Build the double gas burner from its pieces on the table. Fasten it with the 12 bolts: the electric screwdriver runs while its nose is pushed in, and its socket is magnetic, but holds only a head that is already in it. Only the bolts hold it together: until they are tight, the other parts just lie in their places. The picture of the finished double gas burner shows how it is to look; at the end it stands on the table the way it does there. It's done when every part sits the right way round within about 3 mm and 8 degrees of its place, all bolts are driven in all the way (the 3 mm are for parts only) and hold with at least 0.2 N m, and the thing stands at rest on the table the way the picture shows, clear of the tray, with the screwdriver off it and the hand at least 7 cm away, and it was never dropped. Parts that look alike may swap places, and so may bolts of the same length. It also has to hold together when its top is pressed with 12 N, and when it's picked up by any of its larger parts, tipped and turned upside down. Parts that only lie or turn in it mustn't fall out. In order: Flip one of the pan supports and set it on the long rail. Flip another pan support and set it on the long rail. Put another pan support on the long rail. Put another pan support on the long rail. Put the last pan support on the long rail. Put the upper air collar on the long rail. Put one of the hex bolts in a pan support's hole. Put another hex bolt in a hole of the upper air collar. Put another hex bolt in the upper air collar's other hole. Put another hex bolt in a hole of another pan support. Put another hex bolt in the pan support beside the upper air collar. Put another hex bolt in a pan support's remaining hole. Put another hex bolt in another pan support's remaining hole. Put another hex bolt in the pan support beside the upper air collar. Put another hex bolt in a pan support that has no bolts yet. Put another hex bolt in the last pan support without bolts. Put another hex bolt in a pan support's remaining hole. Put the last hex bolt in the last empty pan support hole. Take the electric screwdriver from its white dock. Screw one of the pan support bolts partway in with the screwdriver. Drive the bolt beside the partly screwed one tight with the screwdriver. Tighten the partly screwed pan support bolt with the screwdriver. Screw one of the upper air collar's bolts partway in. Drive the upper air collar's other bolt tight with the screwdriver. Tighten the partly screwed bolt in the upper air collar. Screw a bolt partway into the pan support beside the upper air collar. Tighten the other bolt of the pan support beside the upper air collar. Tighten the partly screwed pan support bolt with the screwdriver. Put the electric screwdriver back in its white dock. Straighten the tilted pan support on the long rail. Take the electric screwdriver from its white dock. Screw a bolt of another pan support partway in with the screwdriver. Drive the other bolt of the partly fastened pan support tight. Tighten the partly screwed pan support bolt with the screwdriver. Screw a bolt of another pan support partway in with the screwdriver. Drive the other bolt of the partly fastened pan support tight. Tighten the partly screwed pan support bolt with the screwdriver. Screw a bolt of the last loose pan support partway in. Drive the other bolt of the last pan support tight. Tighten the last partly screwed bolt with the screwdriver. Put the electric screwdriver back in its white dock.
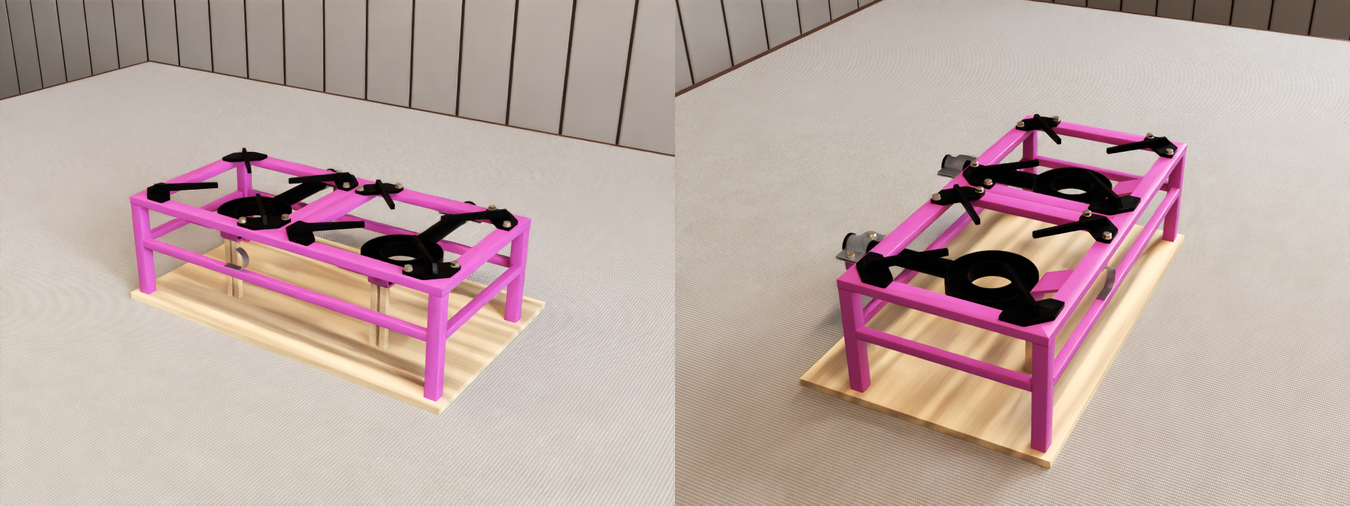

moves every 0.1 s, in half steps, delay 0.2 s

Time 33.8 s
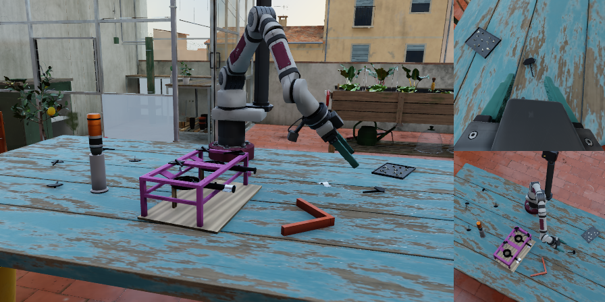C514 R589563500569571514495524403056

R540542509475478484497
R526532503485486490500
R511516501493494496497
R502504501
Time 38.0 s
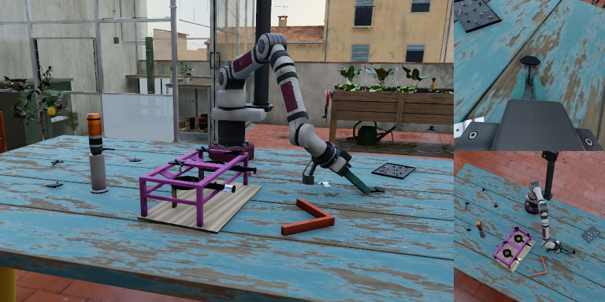C514 R599584501576564514519500402014

hold
hold
R502504499499500502497
hold
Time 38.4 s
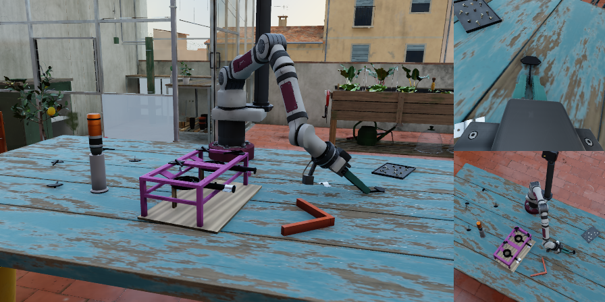C514 R599584502576564515519500402011

R500504500500500500500
R502504499500500500497
hold
hold
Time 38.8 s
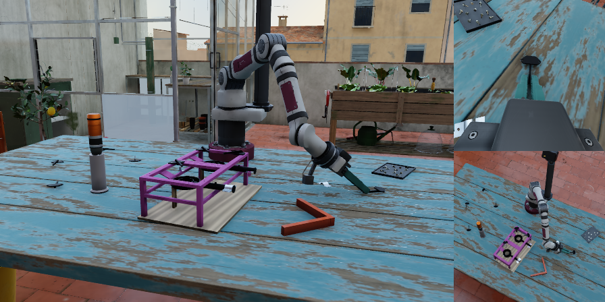C514 R599584501576564515519500402003

hold
hold
R502504499500500500508
hold
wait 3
